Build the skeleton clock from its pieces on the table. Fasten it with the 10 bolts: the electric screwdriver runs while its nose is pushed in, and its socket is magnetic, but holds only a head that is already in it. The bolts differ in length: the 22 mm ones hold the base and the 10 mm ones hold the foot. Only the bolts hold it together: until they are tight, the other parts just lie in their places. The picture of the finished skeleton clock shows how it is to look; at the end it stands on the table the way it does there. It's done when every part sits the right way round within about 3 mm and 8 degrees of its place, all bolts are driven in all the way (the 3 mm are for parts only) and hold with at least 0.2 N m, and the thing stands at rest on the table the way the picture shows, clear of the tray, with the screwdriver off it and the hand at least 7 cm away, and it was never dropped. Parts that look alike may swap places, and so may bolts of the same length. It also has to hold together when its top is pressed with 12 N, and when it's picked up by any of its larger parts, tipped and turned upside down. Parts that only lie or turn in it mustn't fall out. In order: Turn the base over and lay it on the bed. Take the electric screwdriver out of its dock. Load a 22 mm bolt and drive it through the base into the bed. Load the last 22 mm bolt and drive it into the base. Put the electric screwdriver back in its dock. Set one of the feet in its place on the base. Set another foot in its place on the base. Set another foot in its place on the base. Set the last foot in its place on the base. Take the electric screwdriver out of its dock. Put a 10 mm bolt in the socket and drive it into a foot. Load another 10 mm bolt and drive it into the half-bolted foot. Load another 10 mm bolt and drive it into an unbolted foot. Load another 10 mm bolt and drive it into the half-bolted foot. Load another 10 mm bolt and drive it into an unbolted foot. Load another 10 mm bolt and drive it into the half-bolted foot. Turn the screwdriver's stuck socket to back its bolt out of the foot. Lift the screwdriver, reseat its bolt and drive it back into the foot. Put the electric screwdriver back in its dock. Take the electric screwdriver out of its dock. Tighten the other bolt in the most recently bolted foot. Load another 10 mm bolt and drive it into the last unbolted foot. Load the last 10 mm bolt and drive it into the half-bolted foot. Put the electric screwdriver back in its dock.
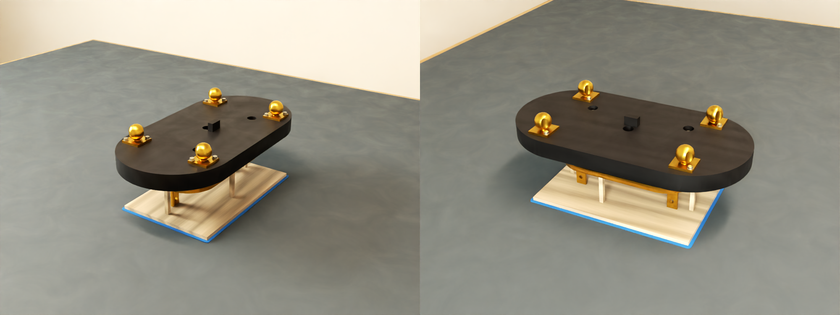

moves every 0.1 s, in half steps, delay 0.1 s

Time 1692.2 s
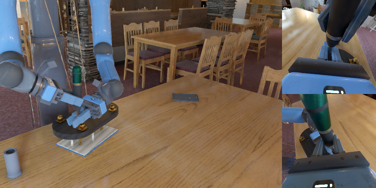C523 R451588453577550539545500411030e374570503 L444606446443527422419498559014e457571566

R497498492510500498500 L500500498504494499500
R495498495506500497500 L498500500502496498500
R494500501499500496500 L498500502497496496500
R497500505494500499500 L500500502494494499500
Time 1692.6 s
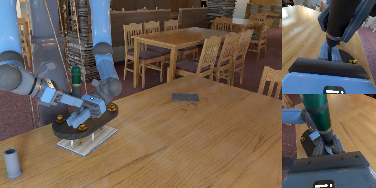C523 R451588453577549541546502411030e374569501 L444606445446529421417497555014e456571567

R499500506492502501500 L502500502494494501500
R500502502496502503500 L502500500498496500500
R499500496502500502500 L502500498502496502500
R497500492508498501500 L502502498504494499500
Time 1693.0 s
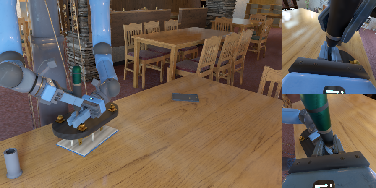C523 R451588453577550539545500411030e373570503 L444606445449527418415498552014e456572569

R497500490510500498500 L502502498504494497500
R495498495506500497500 L502500500502494498500
R496500501498500498500 L502500502498494498500
R497500505494502499500 L502498502494494499500
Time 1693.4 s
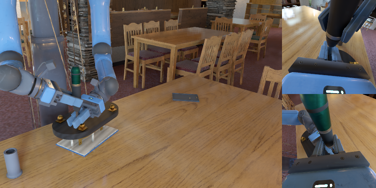C523 R451588453577548541546502411030e374569501 L444606445453529417412497548014e455572569

R499500506492502501500 L502498502494496501500
R501500504 L502498500498496500500
R500500498502500502500 L504500497502494500500
R499498494506500501500 L504500497504494499500
